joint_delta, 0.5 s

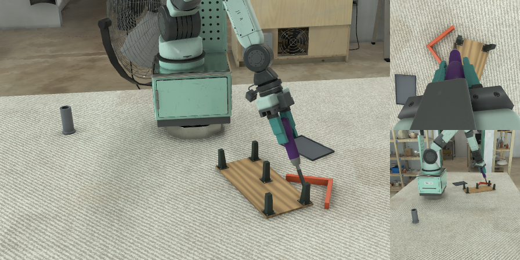R joints -18 39 14 115 -50 2 29, 454 246 170, 32 30 -90, 72 -69 3, 35. Camera 1819 -7 840, -91 0 -42, 3 100 -4

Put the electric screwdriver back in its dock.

R584446598524524564477465
